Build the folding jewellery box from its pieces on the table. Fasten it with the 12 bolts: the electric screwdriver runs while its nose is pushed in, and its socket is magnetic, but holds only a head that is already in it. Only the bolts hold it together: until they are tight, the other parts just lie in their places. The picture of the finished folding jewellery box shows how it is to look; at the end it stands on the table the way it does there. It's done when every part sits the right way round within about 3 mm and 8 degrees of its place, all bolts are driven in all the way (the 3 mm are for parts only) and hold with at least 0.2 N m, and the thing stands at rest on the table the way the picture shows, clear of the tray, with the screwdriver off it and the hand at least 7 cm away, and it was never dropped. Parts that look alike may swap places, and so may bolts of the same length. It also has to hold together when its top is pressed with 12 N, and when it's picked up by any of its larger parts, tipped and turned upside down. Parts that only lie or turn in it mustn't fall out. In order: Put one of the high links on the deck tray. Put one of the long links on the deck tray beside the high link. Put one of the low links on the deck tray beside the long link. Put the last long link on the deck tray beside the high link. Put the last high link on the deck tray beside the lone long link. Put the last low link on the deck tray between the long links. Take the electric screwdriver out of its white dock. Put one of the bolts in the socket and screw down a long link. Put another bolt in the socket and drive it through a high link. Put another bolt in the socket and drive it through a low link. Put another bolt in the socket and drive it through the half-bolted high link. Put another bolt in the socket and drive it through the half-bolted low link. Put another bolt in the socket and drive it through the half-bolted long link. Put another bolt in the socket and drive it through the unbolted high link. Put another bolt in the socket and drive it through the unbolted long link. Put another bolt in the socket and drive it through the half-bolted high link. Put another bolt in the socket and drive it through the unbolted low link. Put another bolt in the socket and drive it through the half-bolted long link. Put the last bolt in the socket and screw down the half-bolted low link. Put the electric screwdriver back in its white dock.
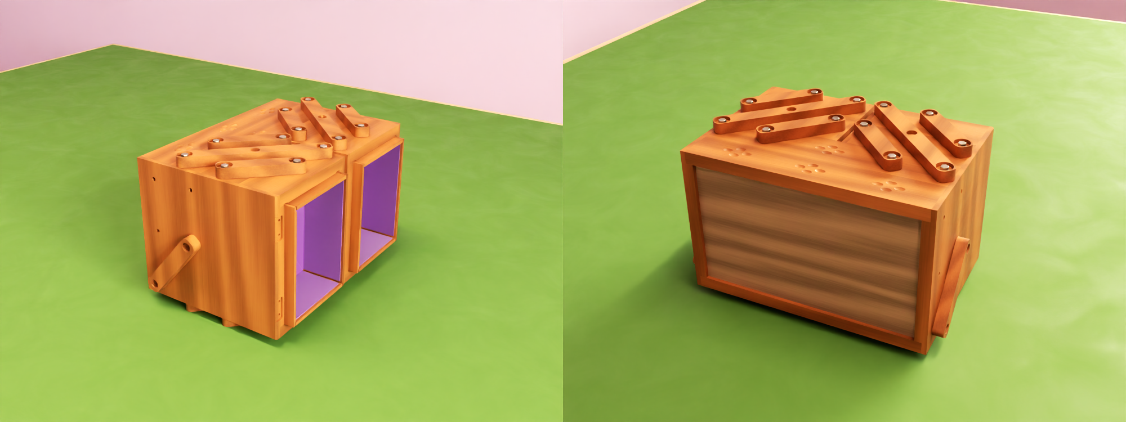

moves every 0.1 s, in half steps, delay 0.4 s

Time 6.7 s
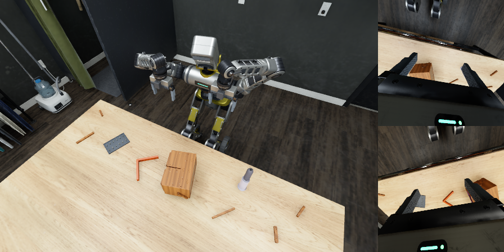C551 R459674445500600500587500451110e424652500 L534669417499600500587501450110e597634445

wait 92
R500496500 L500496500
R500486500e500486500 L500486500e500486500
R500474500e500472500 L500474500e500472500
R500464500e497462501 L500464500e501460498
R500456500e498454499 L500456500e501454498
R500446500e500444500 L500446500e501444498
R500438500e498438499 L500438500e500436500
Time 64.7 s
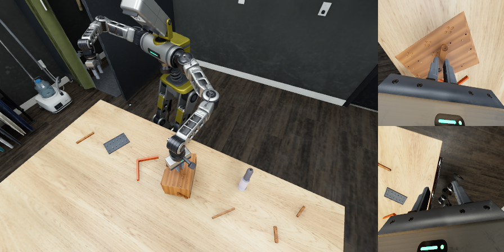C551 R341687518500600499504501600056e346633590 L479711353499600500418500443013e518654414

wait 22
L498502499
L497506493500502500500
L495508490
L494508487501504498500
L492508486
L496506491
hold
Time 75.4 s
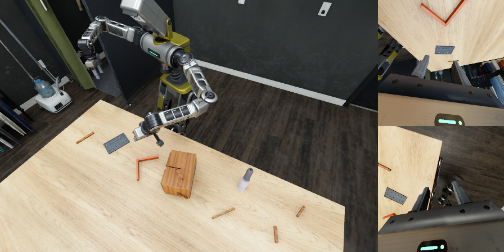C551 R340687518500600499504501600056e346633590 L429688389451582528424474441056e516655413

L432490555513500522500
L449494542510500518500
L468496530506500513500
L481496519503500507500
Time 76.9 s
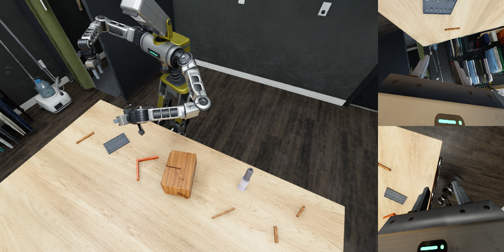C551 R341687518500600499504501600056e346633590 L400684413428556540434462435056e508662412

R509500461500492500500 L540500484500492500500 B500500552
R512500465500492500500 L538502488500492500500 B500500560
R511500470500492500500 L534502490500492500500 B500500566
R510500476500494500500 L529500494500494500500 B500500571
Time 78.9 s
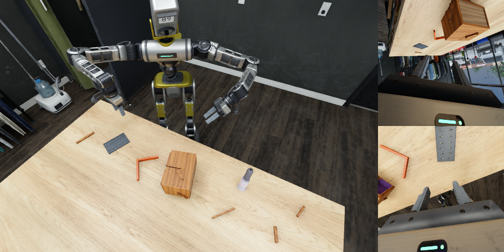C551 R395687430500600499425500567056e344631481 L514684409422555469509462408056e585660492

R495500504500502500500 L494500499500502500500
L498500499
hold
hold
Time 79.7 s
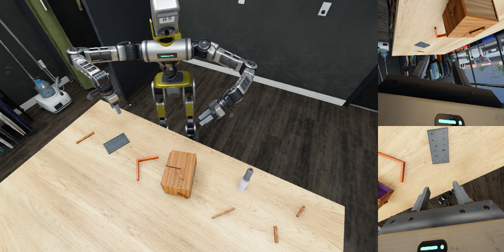C551 R389687434500600499430501571056e340634487 L507684406421555474503462408056e581663485

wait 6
R493502500
R483506501
R464516502
R443524501
R426532502
R416538503500502500500
R412542503
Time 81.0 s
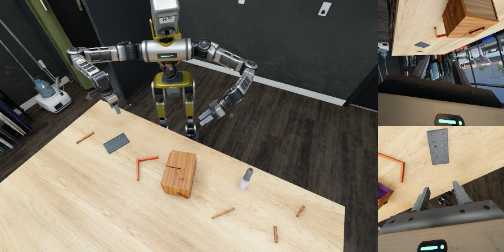C551 R388688434500600499430501571056e339635488 L507684406421555474504462408056e581663485

R410542502
R410544502
R411546500
R411546500499502502500
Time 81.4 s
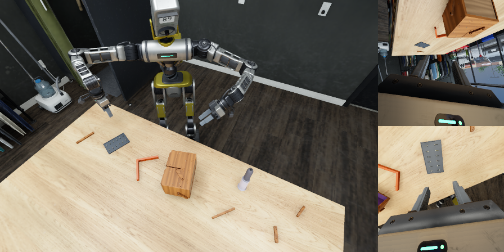C551 R372694434500600499430501571056e335640496 L507684406421555474504462408056e581663485

R414548499
R414552499
R415554498
R418556497500502500500
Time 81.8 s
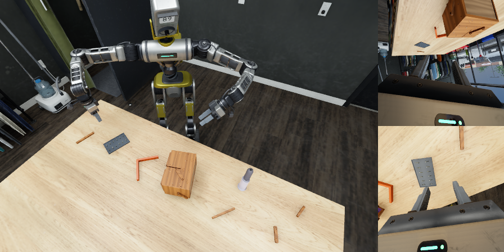C551 R352704434500600500430501572056e333645504 L507684406421555474504462408056e581663485

R421560499
R430566500e506500471
R441570502
R456568499
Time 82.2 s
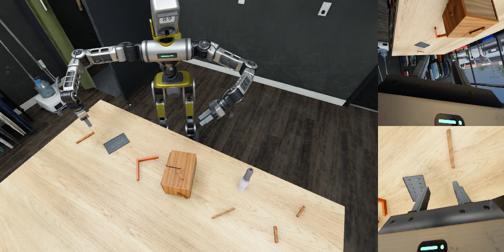C551 R333716434500600499431501572056e333647505 L507684406421555474504462408056e581663485

R473564498
R488552497
R496536500
R500520500
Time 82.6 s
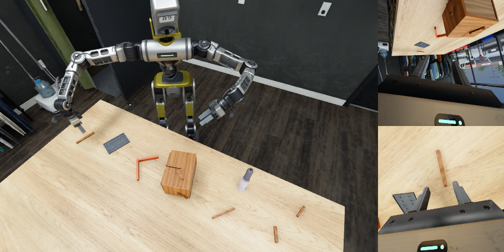C551 R317730434500600500431500573056e334647499 L507684406421555474504462408056e581662485

hold
hold
hold
hold
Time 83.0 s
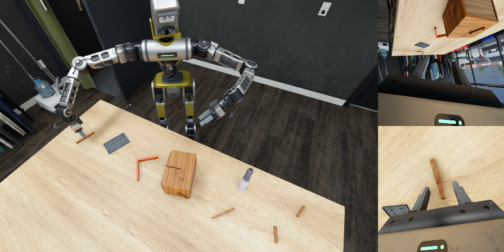C551 R313742434500600499431500573056e336651493 L507684406421555474504462408056e581662485

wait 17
R500500500500500500474
R502508497
R504516493
R501522494
R499526497
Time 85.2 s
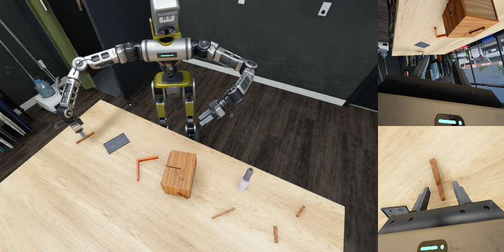C551 R314743434500600499431500573056e336651492 L507684406421555474504462408056e581662485

R500520500
hold
hold
R499500502500500500470
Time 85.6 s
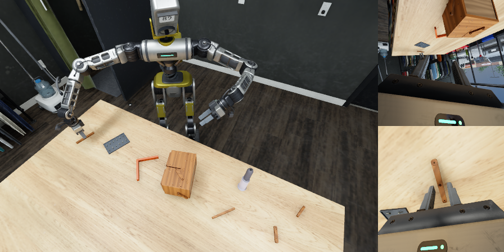C551 R314746433500600499431501573030e337653490 L507684406421555474504462408056e581662485

hold
R500500500
hold
hold
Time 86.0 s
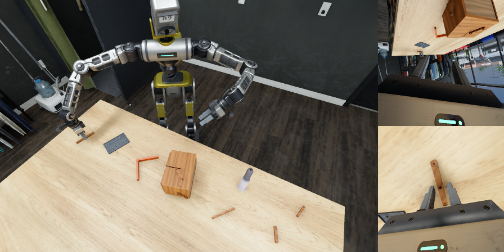C551 R314748433500600499431501573030e338654489 L507684406421555474504462408056e581662485

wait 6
R500500500500500500540
R500500500500500500540
R500500500500500500540
R500500500500500500540
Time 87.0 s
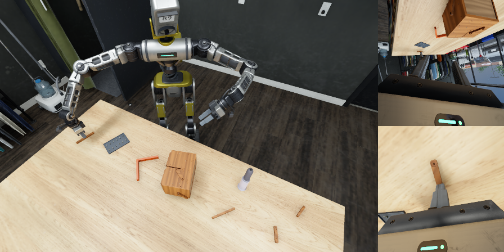C551 R314748433500600499431501573000e338654489 L507684406421555474504462408056e581662485

R500500500500500500540
R500500500500500500532
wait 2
R500498500
R499486502
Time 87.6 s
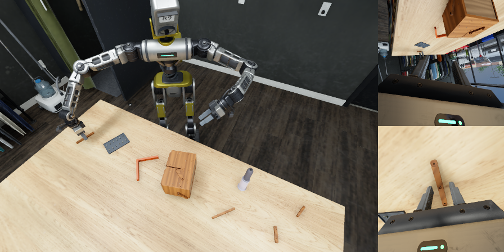C551 R314748433500600499431501573053e338654489 L507684406421555474504462408056e581662485

R499474502
R499466502
R500466500
R500480500
R500494500
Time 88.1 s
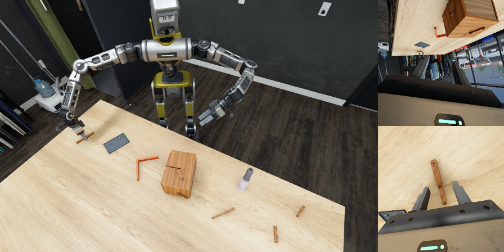C551 R314746433500600499431500573056e337653490 L507684406421555474504462408056e581662485

hold
hold
R500500500
hold
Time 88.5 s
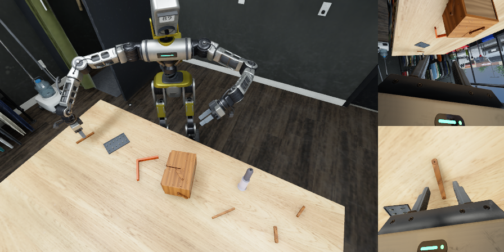C551 R314740433500600499431500573056e336651493 L507684406421555474504462408056e581662485

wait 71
R500502500500500500481
R501510498
R501520498500498500492
R501530498
R501538498
R501534498
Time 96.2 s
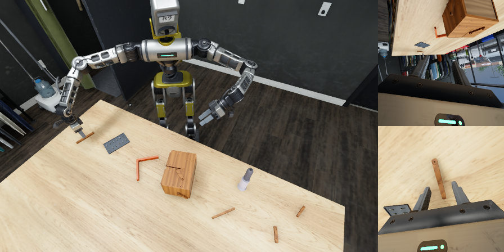C551 R314741433500600499431501573037e336651493 L507684406421555474504462408056e581662485

R500522500
R500510500
hold
hold
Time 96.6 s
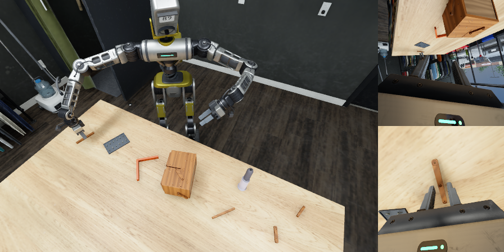C551 R314747433500600499431500572029e338654489 L507684406421555474504462408056e581662485

R500500500500500500470
hold
hold
hold
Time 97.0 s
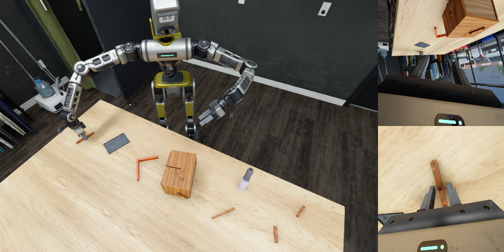C551 R314750432500600499431501572029e338655488 L507684406421555474504462408056e581662485

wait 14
R500496500 L499498502500500500503
R500484500 L494490506501502505500
R503470499 L487478513502502508493
R513450501501498498500 L477460526505504515500
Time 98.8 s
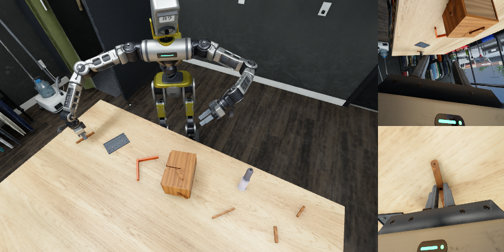C551 R314750433500600499431501572013e338655488 L507684406421555474504462408056e581662485

R531432500500496496500 L467440536505506522494
R555424498500492488500 L455430543507506527500
R575426499501488479500 L449426546509508531496
R585434498499484474500 L446426547509510531500
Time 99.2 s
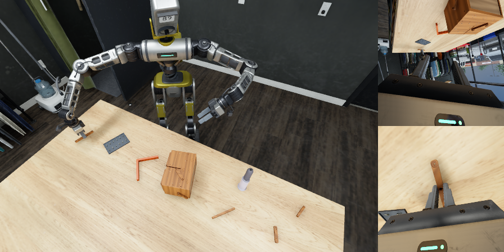C551 R315745432500600499431501572013e337653490 L505681408418552476504463407052e581662486

R591440496498482468500 L443426548509510531500
R595444497498480468500 L440430545511510532500
R597444498496480467500 L437434542509510531500
R596444500495482469500 L429440537509512531500
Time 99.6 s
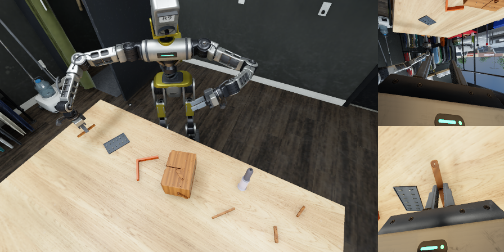C551 R328729432511599499426508567013e334648498 L495665418408535483506470405045e582662487

R598444501494482468500 L420450531509512528500
R599446502494484468500 L414468518506508520500
R599446502492484467500 L416486508503504511500
R599448499491484469500 L426494502
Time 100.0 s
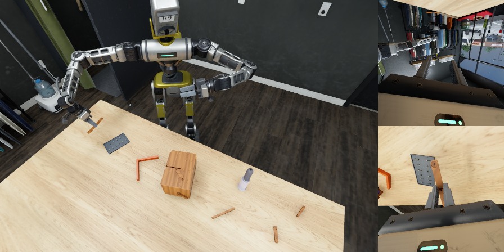C551 R349716432533594500421528555013e333647502 L481650427401513492505478403045e580664485

R598450496491484469500 L440498499
R598454496488484469500 L459500499
R598454496486486468500e504492486 L475502499
R600450497486486468500 L488502500e494502491
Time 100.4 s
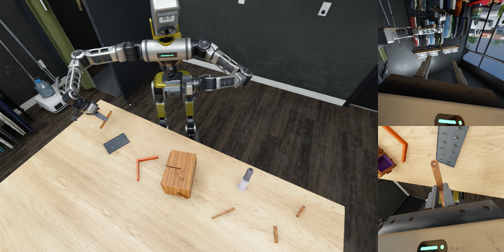C551 R370704433554584500424549543013e333647503 L462644431400500498502482402045e572668475

R600450497486488468500e505494480
R595452497486490468500 Le501504498
R595452497485490470500e508490472 L502498501500500500500
R596454495485490470500 Le501504498
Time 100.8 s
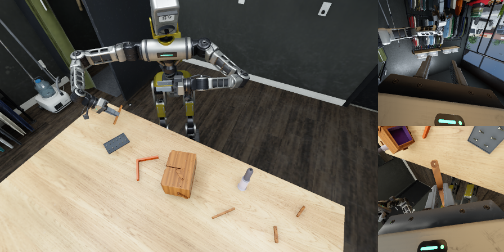C551 R392693432572569501433569529013e334646501 L454644431400500498502482402045e567667469

R599450494484490469500e513490463
R599454499484492469500 Le501506498
R596448500481494470500e516496463
R595452501482494468500
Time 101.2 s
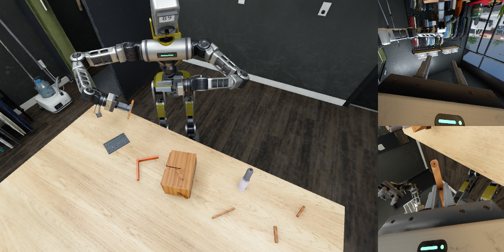C551 R414682432586551502449585516013e335646496 L454644431400500498502483402045e566667469

R595450497481496470500
R598456496483498471500
R595454494483498471500e534522443
R579460496485498475500
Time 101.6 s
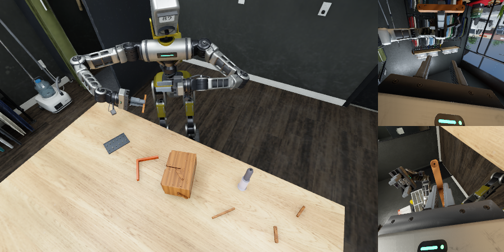C551 R436671432595530502470595501013e338646488 L454644430400500498502483402045e566667469

R562468498487500478500
R542478500490500485500
R523488500495500492500
R510494499498502496500
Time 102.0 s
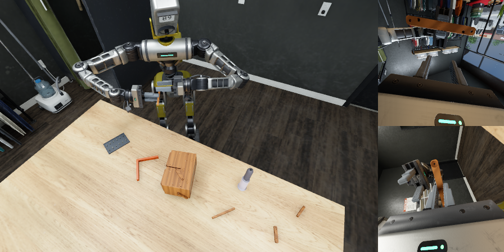C551 R456662431600509503491599488013e345649476 L454644431400500498502483402045e566667469

hold
R500500500500500500500
hold
hold
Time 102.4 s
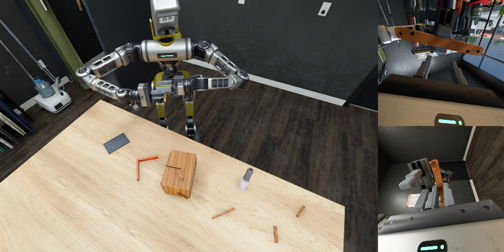C551 R465657431600500502500598483013e349653470 L454644431400500498502483402045e566667469

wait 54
B500500502
R504500500500498500500 L504500500500498500500 B500500509
R513500501500496500500 L514500499500496500500 B500500518
R524500503500494500500 L524500498500494500500 B500500528
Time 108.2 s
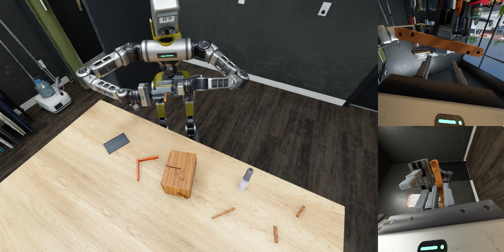C551 R465657431600500502501598482013e350654470 L454644431400500498502483402045e566667469

R528500503500492500500 L529500499500492500500 B500500537
R528500503500492500500 L528500500500492500500 B500500546
R527500505500492500500 L527500502500492500500 B500500553
R525500506500494500500 L526500504500494500500 B500500560
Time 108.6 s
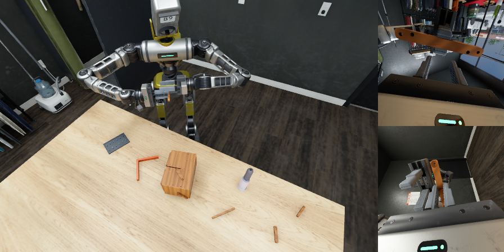C551 R470657432600500508502598483013e352654466 L460644430400500492508483402045e569667473

R522500506500494500500 L523500505500494500500 B500500566
R520500505500494500500 L520500505500494500500 B500500571
R516500508 L519500504499494502500 B500500575
R512500507500496500500 L513500506 B500500577
